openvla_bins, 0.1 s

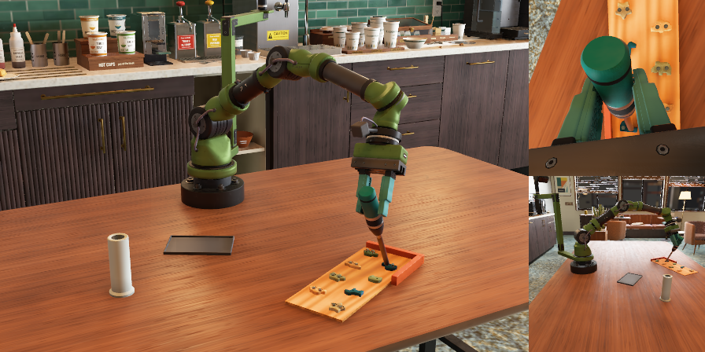R 205 62 1289, -18 97 -17, -87 -7 48, 32. Camera 605, 0 -95 -30

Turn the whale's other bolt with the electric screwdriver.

128 125 128 126 128 129 0
